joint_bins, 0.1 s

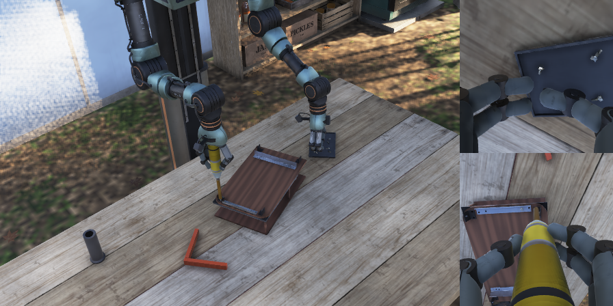R joints 10 6 93 6 -104 159, 467 -269 989, -1 0 -100, -93 -36 1, 23, tips 0 -21 144, 12 19 146, -12 21 146. L joints 9 -3 56 3 -56 -64, 462 190 788, 16 -9 -98, -45 88 -15, 6, tips 0 12 129, 12 -11 131, -12 -11 130. Torso joints 943. Base. Camera 1488 -938 2012, -63 45 -63, 63 77 -8

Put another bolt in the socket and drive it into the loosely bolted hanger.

128 128 127 128 129 128 17 128 128 128 128 128 128 128 128 128 128 128 128 128 128 128 13 128 128 128 128 128 128 128 128 128 128 128 128 128
